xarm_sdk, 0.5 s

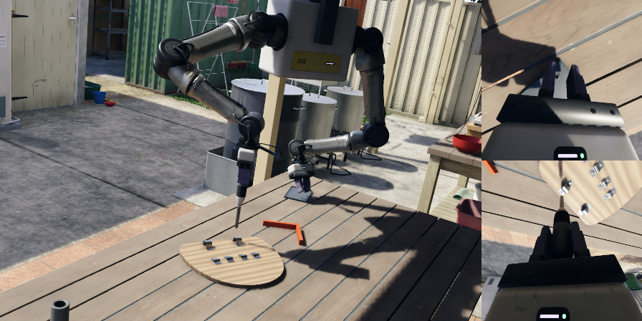R 351 -357 234, 0 0 -100, 87 -49 0, 31. L 24 85 49, 58 2 -82, 0 -100 -3, 22. Base. Camera 1803 -1072 801, -86 41 -30, 39 91 13
right.set_servo_cartesian([351.4, -356.9, 233.6, 179.9, 0.1, 60.8])
right.set_gripper_position(282)
left.set_servo_cartesian([23.6, 84.7, 49.2, -177.7, -35.2, -1.6])
left.set_gripper_position(198)
base.move(0.0, 0.0, 0.0)

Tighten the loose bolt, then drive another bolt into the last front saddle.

right.set_servo_cartesian([351.7, -357.1, 234.6, 179.9, 0.1, 60.8])
right.set_gripper_position(0)
left.set_servo_cartesian([29.3, 78.3, 46.2, -179.8, -27.2, -24.3])
base.move(0.1, -0.2, 0.0)
